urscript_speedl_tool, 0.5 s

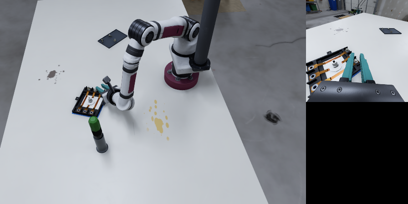R -236 852 758, -55 44 71, 79 1 61, 17. Camera 1661, 0 78 62, 100 -1 0

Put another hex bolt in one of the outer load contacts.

speedl(in_tool([0.080, 0.084, 0.138, -0.74, -0.51, -0.07]), a=5)
rq_move(201)
